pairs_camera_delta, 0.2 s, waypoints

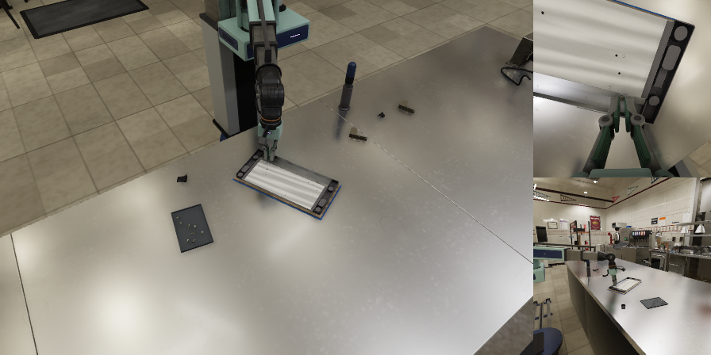R 10 -76 1210, -2 75 66, -97 -18 17, 6. Base. Camera 1647, -1 -67 -74

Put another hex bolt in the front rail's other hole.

position x=+0 y=+3 z=+3 grip=-2
